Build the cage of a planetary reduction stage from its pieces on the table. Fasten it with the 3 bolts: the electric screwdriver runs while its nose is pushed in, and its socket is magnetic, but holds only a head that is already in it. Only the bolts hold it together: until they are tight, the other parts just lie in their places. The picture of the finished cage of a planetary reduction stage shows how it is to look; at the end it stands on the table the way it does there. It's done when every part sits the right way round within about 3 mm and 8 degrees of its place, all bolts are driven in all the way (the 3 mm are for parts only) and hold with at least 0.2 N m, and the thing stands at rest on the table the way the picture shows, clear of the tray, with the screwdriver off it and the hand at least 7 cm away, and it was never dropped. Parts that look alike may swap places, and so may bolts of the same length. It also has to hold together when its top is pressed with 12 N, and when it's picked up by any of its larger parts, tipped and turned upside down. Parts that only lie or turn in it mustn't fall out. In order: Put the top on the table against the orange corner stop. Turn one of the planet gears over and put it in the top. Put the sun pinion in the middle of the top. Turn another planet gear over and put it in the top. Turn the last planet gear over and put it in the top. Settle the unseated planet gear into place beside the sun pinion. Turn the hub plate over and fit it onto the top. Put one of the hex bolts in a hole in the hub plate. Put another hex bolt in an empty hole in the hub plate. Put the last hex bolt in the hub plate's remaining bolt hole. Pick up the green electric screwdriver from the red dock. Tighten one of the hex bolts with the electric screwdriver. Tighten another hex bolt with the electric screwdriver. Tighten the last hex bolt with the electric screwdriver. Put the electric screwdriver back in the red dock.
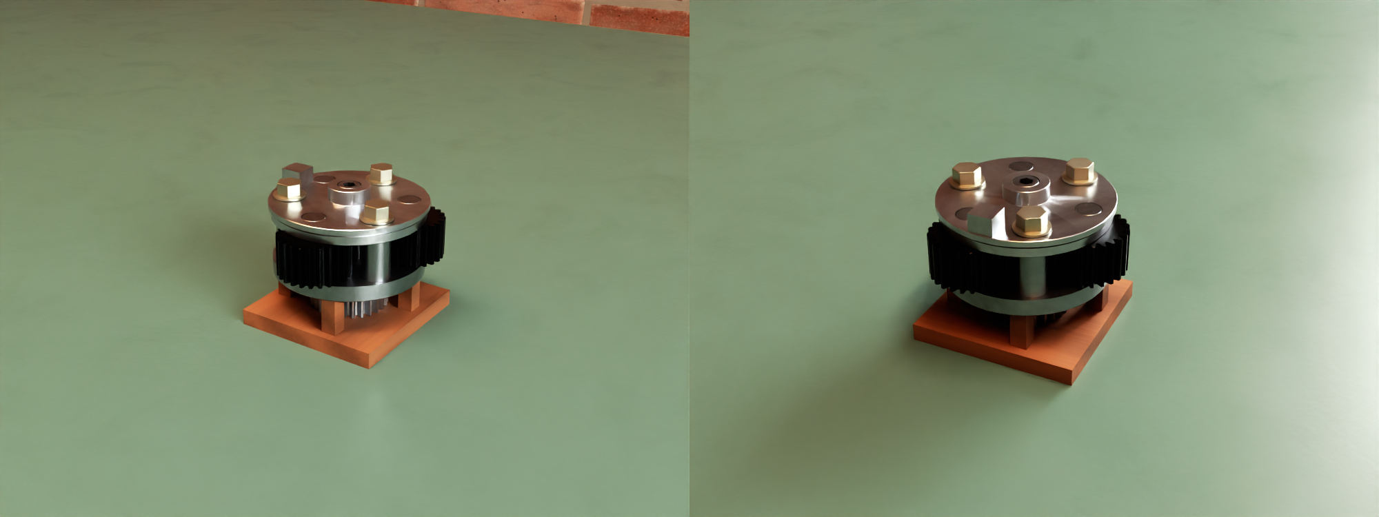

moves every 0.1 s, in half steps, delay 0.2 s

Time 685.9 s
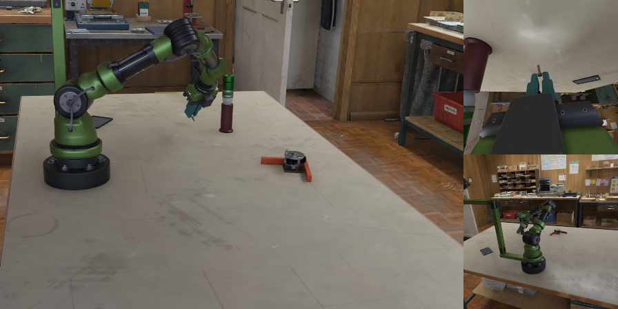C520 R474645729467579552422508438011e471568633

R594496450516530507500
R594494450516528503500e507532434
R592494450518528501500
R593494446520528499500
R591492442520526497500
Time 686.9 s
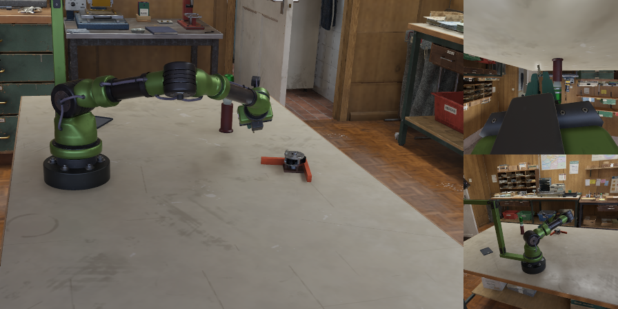C520 R522642699501552585402518490011e472586597

R572492419522522499500
R568494413522522501500
R562494411524522505500e478558459
R554494412524522511500
R548494418521522515500
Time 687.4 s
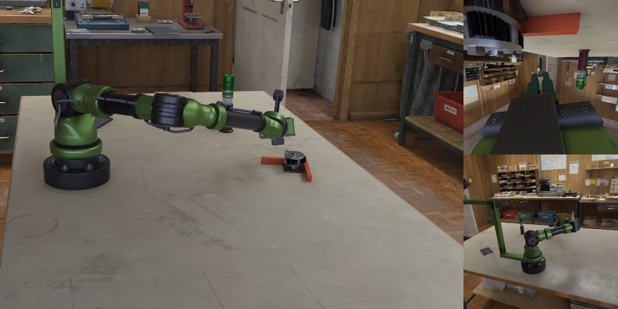C520 R542640677520534592403519514011e468601583

R539498432519518517500
R528502447517514515500
R517508469512508511500
R509510486506504506500
hold
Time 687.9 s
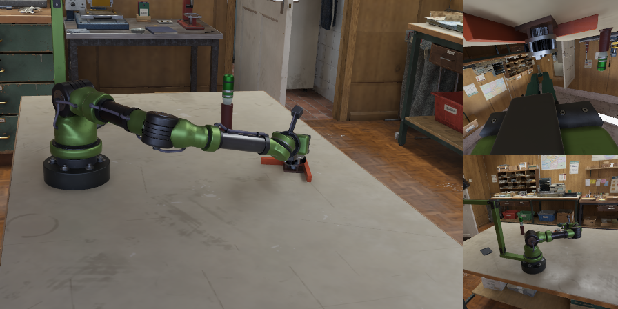C520 R552639658532520593405502532011e464610577

R502502498
hold
R500500500
hold
hold
hold
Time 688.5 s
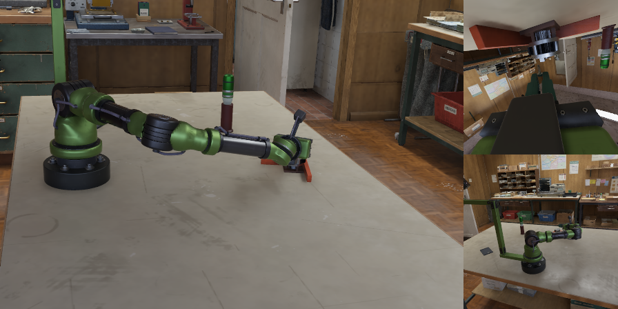C520 R553640657532519593406499533011e464612577

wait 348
R500504500
R498512500
R496518500
R498514500e500498500
hold
hold
hold
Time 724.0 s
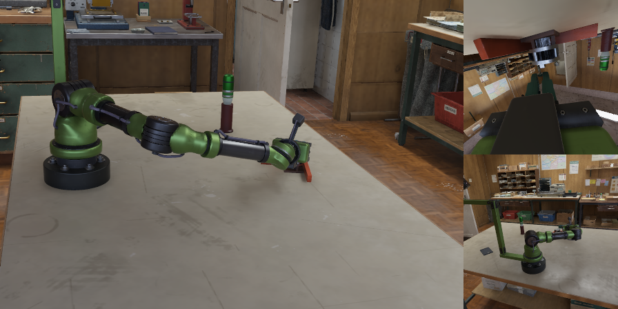C520 R553643657532519593406499533011e464613577

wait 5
R500502500
R500504500
hold
R500502500
R500504500
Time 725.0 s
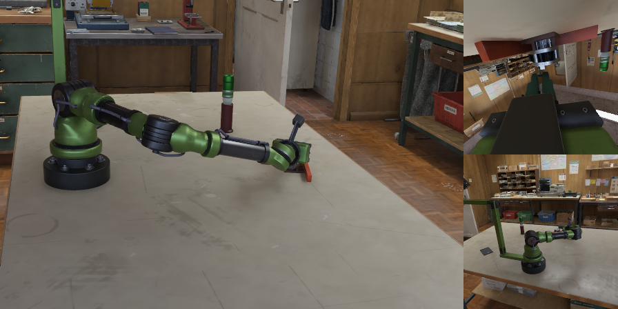C520 R553644657532519593406499533011e464612577

hold
hold
R500502502
hold
R500504500
hold
